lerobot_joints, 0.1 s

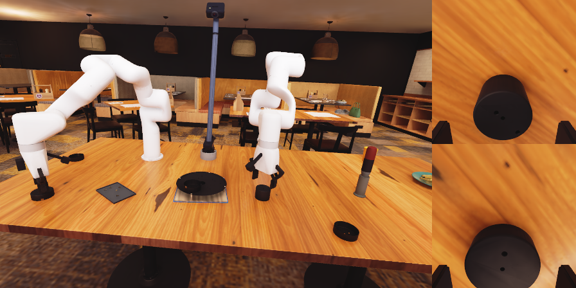R joints 6 36 -38 108 30 47 -9, 541 -595 48, 0 0 -100, 64 77 0, 89. L joints 40 -6 -32 151 -5 35 -36, 416 277 80, 0 0 -100, -74 -67 0, 89. Camera 1243 126 488, -95 -6 -30, -8 100 4
{"right_j1.pos": 5.6, "right_j2.pos": 35.5, "right_j3.pos": -38.4, "right_j4.pos": 108.4, "right_j5.pos": 29.8, "right_j6.pos": 46.5, "right_j7.pos": -9.4, "right_grip.pos": 100, "left_j1.pos": 40.2, "left_j2.pos": -6.1, "left_j3.pos": -32.4, "left_j4.pos": 150.6, "left_j5.pos": -5.4, "left_j6.pos": 34.5, "left_j7.pos": -35.7, "left_grip.pos": 100}

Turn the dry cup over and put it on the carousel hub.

{"right_j1.pos": 5.6, "right_j2.pos": 35.5, "right_j3.pos": -38.4, "right_j4.pos": 108.4, "right_j5.pos": 29.8, "right_j6.pos": 46.5, "right_j7.pos": -9.4, "right_grip.pos": 100, "left_j1.pos": 40.3, "left_j2.pos": -4.6, "left_j3.pos": -32.5, "left_j4.pos": 151.0, "left_j5.pos": -4.4, "left_j6.pos": 32.8, "left_j7.pos": -36.6, "left_grip.pos": 100}
